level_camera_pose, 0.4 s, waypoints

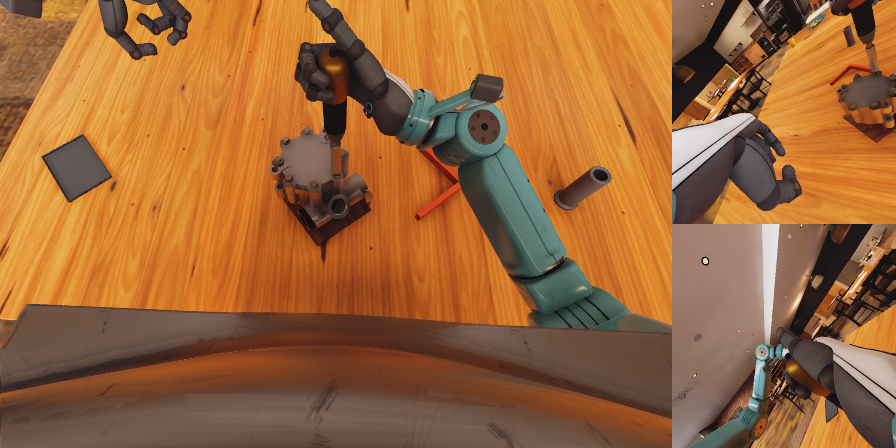R -46 245 261, -84 -27 -47, -46 -8 88, 0, tips 67 94 79, 21 43 85, 5 36 77. L -257 335 431, 0 100 1, -78 0 -62, 8, tips 18 -30 107, 18 -64 108, 7 -43 74. Base. Head 3 66. Camera 594, 0 92 40, 100 0 0
R489561315416473453454492588000t500500500i500500500m500500500 L436584358500600501422500438008t500500500i500500500m500500500 B500500500 E500500

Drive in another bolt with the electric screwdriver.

R478559323416473453454492588000t497502501i501500494m500501492 Lt500500499
